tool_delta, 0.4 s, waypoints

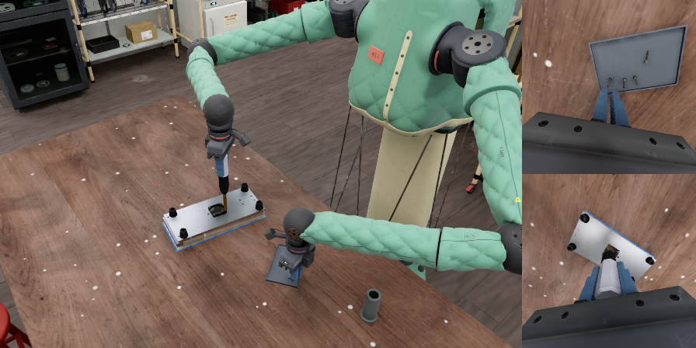R -117 837 1083, 0 100 1, -28 1 -96, 29. L 101 1026 827, 0 100 1, 63 -1 78, 7. Base. Camera 1061, 0 62 78, 100 0 0

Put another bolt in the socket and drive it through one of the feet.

R500500503500500500490 L500500500500500500510 B500500500
